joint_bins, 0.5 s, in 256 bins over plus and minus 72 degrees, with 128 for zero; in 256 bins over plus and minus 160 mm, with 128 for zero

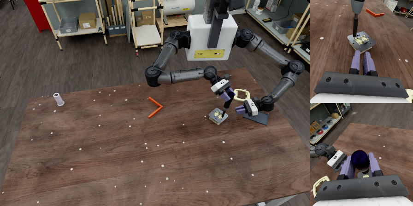R joints 82 31 -80 120 34 -58 -119, 533 24 1002, 69 58 -43, 64 -77 0, 37. L joints 66 53 -85 101 -35 39 -83, 504 127 837, 2 -94 -33, -100 -2 0, 12. Torso joints 210. Base. Camera 1288 -386 1824, -66 -1 -75, 1 100 -2

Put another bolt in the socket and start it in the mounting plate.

126 128 127 128 125 129 128 74 128 128 128 128 128 128 128 32 128 128 128 128
